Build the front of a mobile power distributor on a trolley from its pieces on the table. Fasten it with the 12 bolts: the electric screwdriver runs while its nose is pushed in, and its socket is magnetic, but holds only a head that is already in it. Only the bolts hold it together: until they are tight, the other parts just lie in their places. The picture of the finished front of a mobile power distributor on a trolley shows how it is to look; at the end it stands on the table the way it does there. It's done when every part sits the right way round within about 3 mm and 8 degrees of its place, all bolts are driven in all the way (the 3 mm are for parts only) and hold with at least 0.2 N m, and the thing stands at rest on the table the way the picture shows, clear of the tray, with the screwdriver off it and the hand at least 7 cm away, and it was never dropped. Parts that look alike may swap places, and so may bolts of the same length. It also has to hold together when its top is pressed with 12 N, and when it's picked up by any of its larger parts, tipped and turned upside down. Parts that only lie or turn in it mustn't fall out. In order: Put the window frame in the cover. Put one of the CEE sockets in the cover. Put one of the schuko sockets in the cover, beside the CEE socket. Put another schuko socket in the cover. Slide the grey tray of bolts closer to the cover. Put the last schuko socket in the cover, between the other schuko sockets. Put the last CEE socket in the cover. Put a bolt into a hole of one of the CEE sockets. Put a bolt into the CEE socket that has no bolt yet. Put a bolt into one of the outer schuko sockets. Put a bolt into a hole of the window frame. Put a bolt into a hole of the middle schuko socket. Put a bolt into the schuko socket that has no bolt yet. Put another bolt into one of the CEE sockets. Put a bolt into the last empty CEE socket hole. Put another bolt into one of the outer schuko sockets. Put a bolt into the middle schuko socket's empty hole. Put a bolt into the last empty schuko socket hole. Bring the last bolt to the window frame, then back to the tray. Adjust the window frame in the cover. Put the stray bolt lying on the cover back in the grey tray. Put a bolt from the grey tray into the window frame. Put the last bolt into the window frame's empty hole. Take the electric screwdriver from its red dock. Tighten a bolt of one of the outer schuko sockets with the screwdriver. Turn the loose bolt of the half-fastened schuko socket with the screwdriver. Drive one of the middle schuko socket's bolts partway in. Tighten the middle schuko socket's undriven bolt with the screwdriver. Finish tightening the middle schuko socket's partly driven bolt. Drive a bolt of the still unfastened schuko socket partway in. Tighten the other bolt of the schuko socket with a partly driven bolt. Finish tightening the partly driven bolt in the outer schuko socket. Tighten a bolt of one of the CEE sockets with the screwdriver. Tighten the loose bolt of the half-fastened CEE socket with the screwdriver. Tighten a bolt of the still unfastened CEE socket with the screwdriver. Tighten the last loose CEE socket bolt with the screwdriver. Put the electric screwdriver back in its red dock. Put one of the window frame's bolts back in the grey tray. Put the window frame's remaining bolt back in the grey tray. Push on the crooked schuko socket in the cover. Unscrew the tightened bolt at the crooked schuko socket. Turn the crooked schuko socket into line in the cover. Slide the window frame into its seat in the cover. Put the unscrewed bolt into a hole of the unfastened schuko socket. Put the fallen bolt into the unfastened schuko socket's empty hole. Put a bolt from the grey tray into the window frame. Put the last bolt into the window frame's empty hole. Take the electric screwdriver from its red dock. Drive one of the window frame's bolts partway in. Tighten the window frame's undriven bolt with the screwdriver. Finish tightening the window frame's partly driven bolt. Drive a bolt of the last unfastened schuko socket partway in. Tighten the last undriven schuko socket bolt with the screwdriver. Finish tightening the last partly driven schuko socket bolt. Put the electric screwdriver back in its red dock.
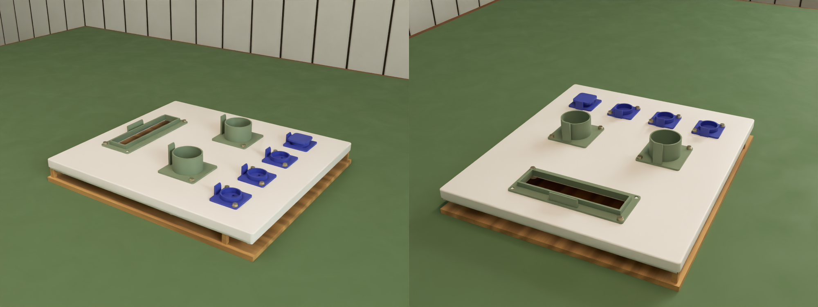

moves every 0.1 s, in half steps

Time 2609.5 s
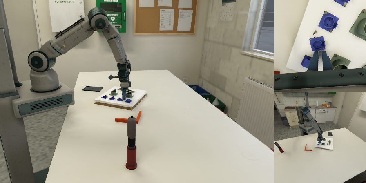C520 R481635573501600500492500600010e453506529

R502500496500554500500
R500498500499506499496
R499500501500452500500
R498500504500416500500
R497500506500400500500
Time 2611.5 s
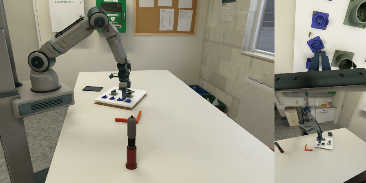C520 R481635572501600500502500600006e452506529

R498500507500400500500
R497502506500396500497
R497502506500396500505
R496502504500410500500
R499502501501448501500
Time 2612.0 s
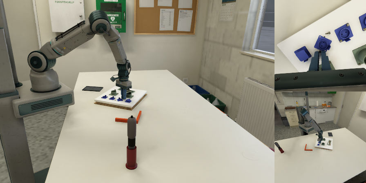C520 R481635573500600500424500565006e455511522

R500502500501494501514
R503502497500546500504
R503500497500584500500
R503498497500600500500e489482526
R505498493500602500500
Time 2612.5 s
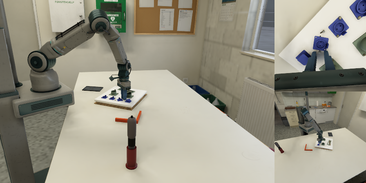C520 R481635573500600501457499590010e454509525

R502500493499602499500
R500500494499590499500
R500500497500554500500
R501498499500506500496
R500500503500452500500
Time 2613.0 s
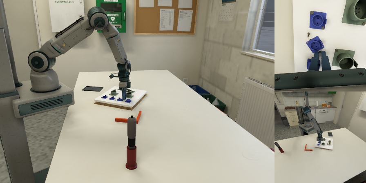C520 R482635572501600500513500599006e452505530

R498500507500416500500
R498500507500400500500
R497500506500398500497
R496500504500398500505
R496500504501410501500
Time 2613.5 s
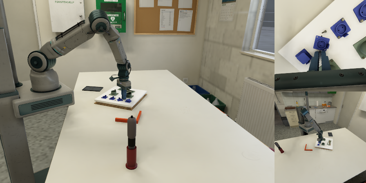C520 R481635573501600500435500576006e455510523

R496500501501446501500
R497500500500482500514
R500500500500498500504
hold
hold
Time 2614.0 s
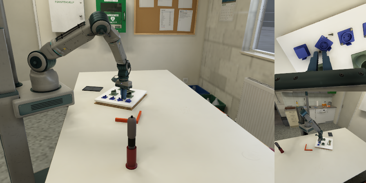C520 R481635574500600501419500558010e456512520

hold
hold
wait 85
R500500497500522500500
R502500496500562500500
R502498496500590500500
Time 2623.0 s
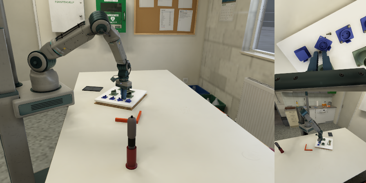C520 R481635573500600501432499573010e455510522

R503498497500600500500
R503500494500602500500
R502500493499602499500
R500498494499580499500
R499498499500540500500
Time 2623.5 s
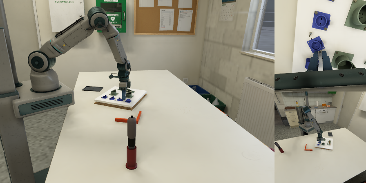C520 R481635572501600500511500599010e452505531

R500500500500490500496
R500500503500440500500
R500500506500408500500
R500500506500398500500
R498500507500398500497
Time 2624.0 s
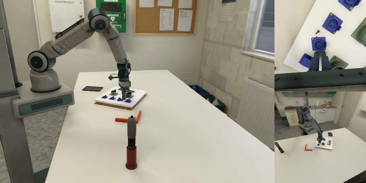C520 R481635573501600501462500592006e454508526

R498500507500398500500e516528461
R498500504500420500500
R500500503501460501505
R501500501500510500515
R504500499500560500504
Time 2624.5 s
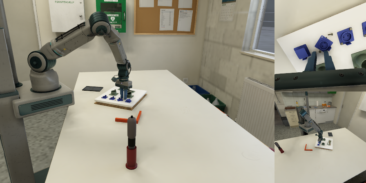C520 R481635574500600501420499560019e456512520

R503500494500592500500
R503500492500602500500
R502500493500602500500
R500500494500602500500
R502500496499580499500
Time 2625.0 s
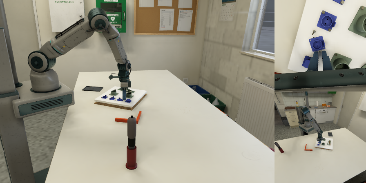C520 R482635573501600501498499600010e453506528

R500500497499540499500
R500500500500488500496
R500500503500440500500
R500500506500410500500
R498500507500398500500
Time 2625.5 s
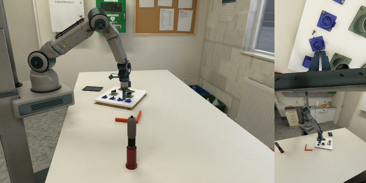C520 R482635573501600500479500598006e453507527

R497500506500398500497
R497500506500398500500
R497500503501420501500
R499500501501458501500
R501500499500510500514
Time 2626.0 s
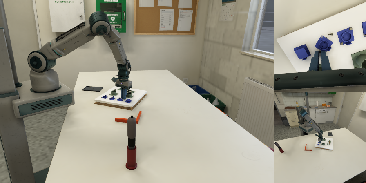C520 R481635574500600501419499559006e456512520

R503500497499560499504
R503500494500592500500
R503500494500602500500
R502500493500602500500
R500500494500602500500
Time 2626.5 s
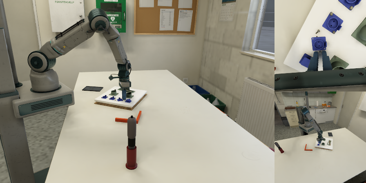C520 R482635573501600501479499598010e453507526

R500498494500580500500
R500498497500542500500
R500500500500490500496
R498502504500440500500
R497502506500408500500
